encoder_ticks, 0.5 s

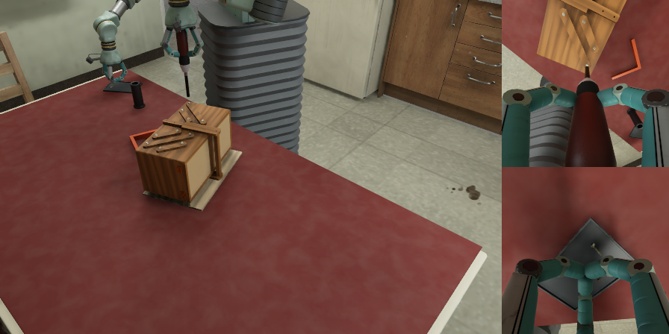R joints 78 33 -107 73 -110 69 -49, 573 -226 30, 4 9 -99, -34 -94 -10, 0, tips 0 -9 131, 7 3 131, -7 4 131. L joints 116 70 -98 122 -119 125 18, 375 358 344, 0 2 -100, 99 17 1, 25, tips 0 22 132, 18 -9 131, -17 -8 131. Torso joints 400. Base. Camera 634 1547 835, -29 -74 -61, -93 37 -1
2934,2425,831,2874,800,2839,1494,0,0,-9,131,7,3,131,-7,4,131,3370,2844,935,3432,697,3472,2253,25,0,22,132,18,-9,131,-17,-8,131,400,0,0,2048

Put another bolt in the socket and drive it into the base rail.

2934,2425,831,2874,800,2838,1494,0,0,-7,130,4,2,129,-4,2,129,3371,2844,936,3432,697,3474,2253,10,0,7,121,-1,4,114,-2,1,120,400,0,0,2048
